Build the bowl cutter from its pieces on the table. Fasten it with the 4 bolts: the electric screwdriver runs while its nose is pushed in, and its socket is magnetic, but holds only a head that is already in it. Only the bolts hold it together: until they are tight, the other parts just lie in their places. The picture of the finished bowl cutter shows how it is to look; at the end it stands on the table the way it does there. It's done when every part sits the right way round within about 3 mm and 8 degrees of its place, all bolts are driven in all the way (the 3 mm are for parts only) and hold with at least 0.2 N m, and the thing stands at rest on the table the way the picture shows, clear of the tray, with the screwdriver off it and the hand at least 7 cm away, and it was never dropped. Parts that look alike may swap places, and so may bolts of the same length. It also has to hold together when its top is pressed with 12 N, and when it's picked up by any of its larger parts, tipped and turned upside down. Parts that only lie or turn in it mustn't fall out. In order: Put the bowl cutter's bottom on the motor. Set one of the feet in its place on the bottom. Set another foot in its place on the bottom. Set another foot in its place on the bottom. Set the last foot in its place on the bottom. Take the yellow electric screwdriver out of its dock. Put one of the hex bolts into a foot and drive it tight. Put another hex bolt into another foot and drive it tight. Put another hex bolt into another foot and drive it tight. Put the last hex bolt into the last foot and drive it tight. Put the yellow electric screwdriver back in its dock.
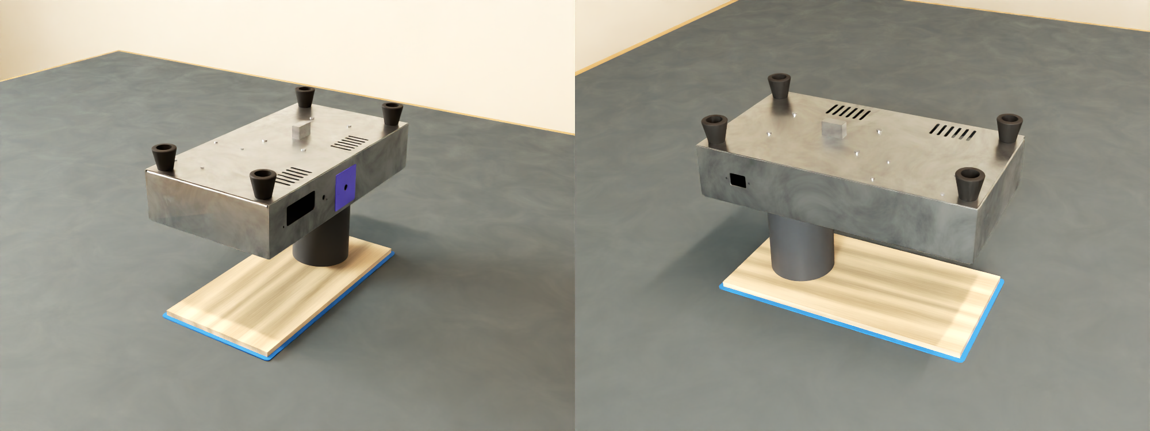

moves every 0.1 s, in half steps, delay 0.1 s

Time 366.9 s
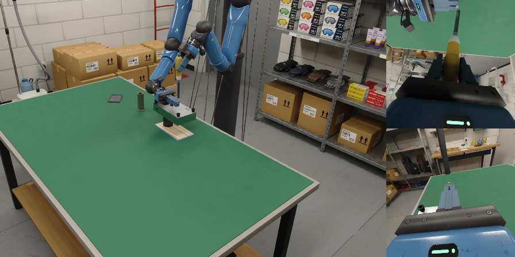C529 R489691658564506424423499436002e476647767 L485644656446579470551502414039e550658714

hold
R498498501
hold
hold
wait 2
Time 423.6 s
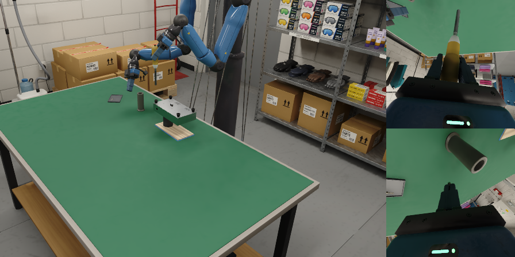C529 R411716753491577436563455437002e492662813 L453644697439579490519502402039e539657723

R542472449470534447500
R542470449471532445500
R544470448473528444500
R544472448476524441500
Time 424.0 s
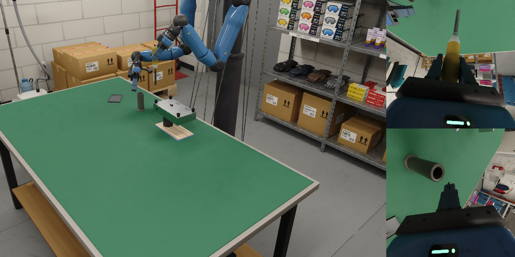C529 R420709741501563422520424439002e494662814 L453644697439579490519502402039e539657723

R544474448477522438500
R543472451481520436500
R542472449483516436500
R542472449485512435500
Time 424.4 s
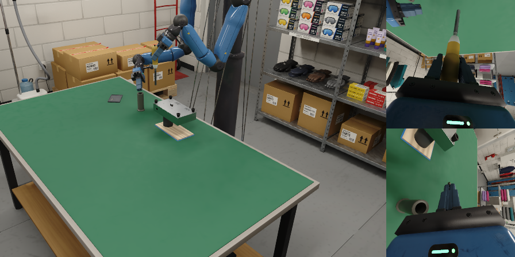C529 R430703730514547413471418451002e494662814 L453644697439579490519502402039e539657723

R545472450489508434500
R546472447492504432500
R545472445494502431500
R548472442496498431500
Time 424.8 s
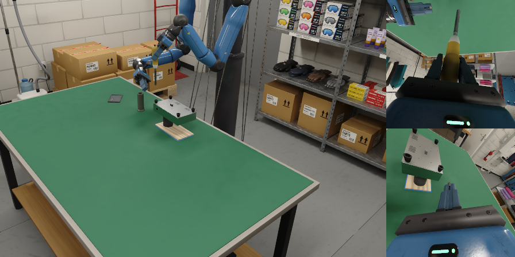C529 R440697718529529409430441459002e491662812 L453644697439579490519502402039e539657723

R553474440499494432500
R552480441503490438500
R542486444506488450500
R533492454507490463500
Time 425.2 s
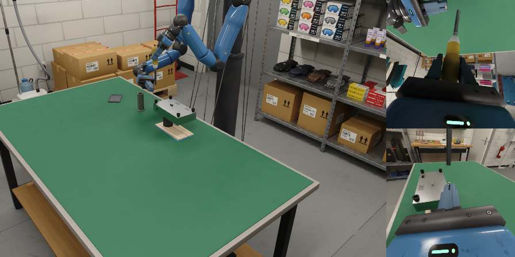C529 R452692704544512411413482454002e485661807 L453644697439579490519502402039e539657723

R527496465506492472500
R517498478504494483500
R506498493502498495500
R501500502
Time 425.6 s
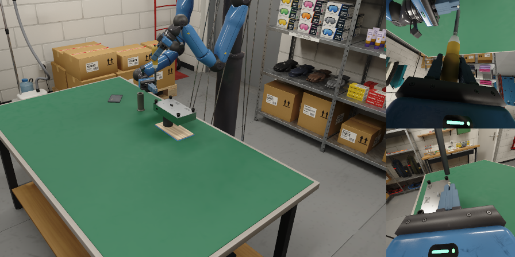C529 R457691697551507414414500449002e481660801 L453644697439579490519502402039e539657723

R501500502
hold
hold
hold
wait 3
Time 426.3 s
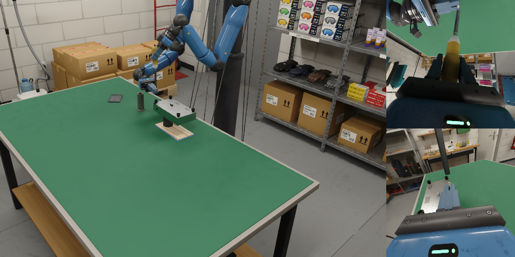C529 R457691698550507414414500449002e481660801 L453644697439579490519502402039e539657723

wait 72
L501500502
L501504502
L501506502
L501506502
L501508502
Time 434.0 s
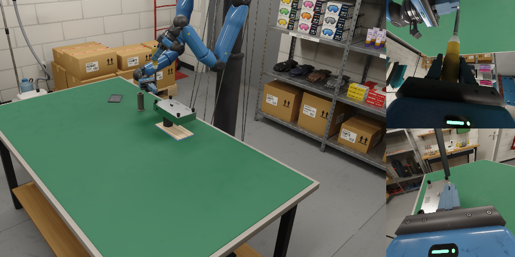C529 R457692698550507414414500449002e481660801 L453645697439579490519502402039e540657723

L503508501
R500498500 L503506501
L501506502
L501506502
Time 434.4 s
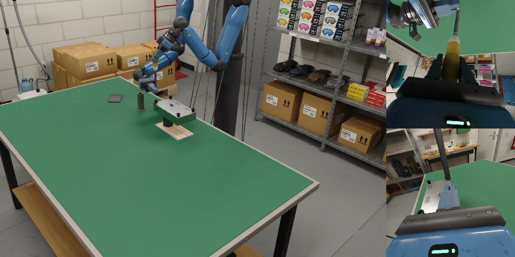C529 R457691698550507414414500449002e481660801 L453647698439579490519502402039e541658724

L501506502
L501506502
L501506502
L501506502
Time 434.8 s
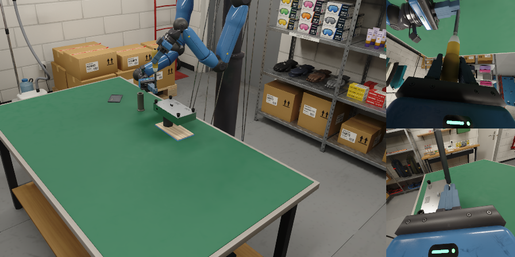C529 R457691698550507414414500449002e481660801 L453649698439579490518502402039e543658724

L500496500
R500496500
R500498500500500500500
hold
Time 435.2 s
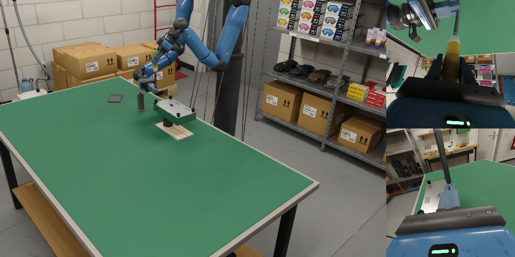C529 R457691698550507414414500449002e481660801 L453649698439579490519502402039e543658724

hold
hold
L503504501
R501500502 L503516501
L500522500
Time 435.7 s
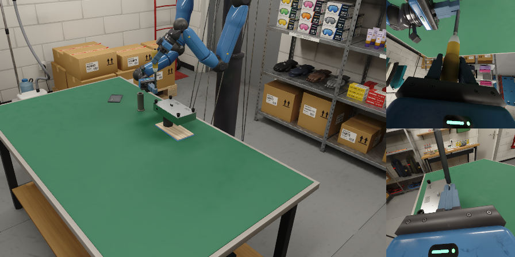C529 R457692698550508414414500449002e481660801 L453650698439578490518502402039e543658725

L500516500
hold
L500506500
L501502502
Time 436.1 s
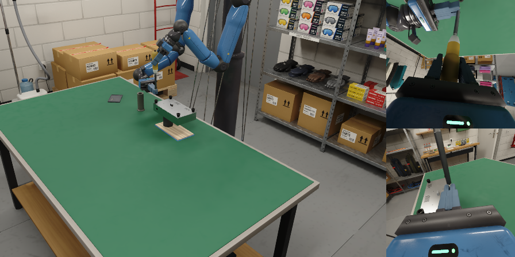C529 R457692698550508414414500450002e481660801 L453651698439579490519502402039e544659725

L501492502
L501490502
hold
L503498501
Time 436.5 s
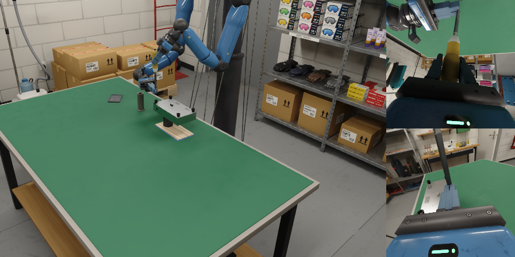C529 R457691698550507414414500449001e481660801 L453650698439578490519502402039e543658725

hold
hold
hold
hold
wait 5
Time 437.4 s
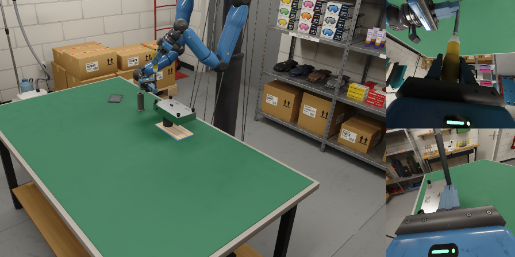C529 R457692698551507414414500449000e481660801 L453650698439578490518502402039e543658725

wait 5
R500498500500500500536
R500500500
hold
hold
hold
hold
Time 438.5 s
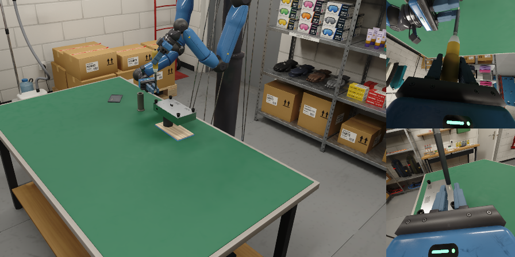C529 R457692698551507414414500449026e481660801 L453650698439579490518502402039e543658725

hold
R498504505506500504500 L500502500
R494510513516500509500 L500510500
R494516517525500514500 L503520501
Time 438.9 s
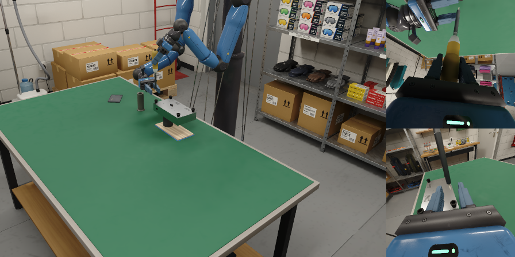C529 R457692698550509414414500449037e481660801 L453650698439579490518502402039e543658725

R494518517527500515500 L504528500
R494516513527500515500 L504530500
R496516510528500517500 L503528501
R497514508526500516500 L500522500
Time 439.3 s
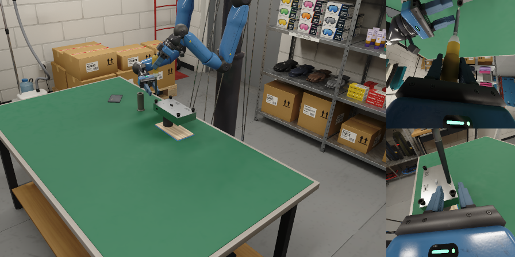C529 R455696702547535419414500449037e483660804 L453657698439579490519502402039e548660726

R497512503519500510500 L500514500
R498506501511500506500 L500506500
hold
R501500502
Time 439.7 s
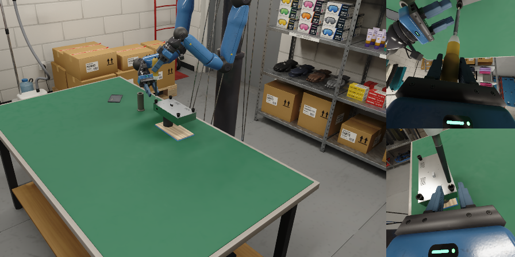C529 R454699703544548424414500450037e484661804 L453660698439579490518502402039e550660727

L503498501
hold
hold
hold
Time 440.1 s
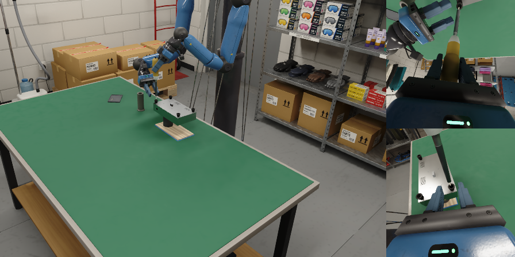C529 R454699703544548424414500450037e484661804 L453660698439579490518502402039e550660727

L500498500
hold
hold
hold
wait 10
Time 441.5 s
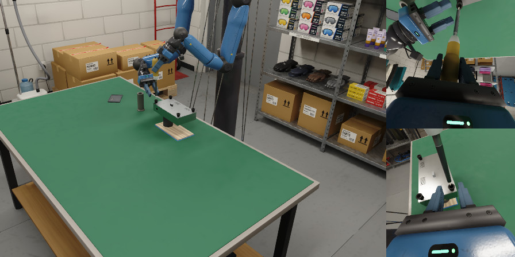C529 R454699703544548424414500449037e484661804 L453660698439579490518502402039e550660727

hold
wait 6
L500500500
L500504500
L503506501
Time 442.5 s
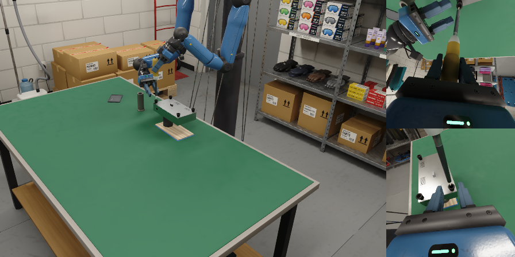C529 R454699703544548424414500449037e484661804 L453660698439579490518502402039e550660727

L503506501
L502508499
L502508499
L500506500
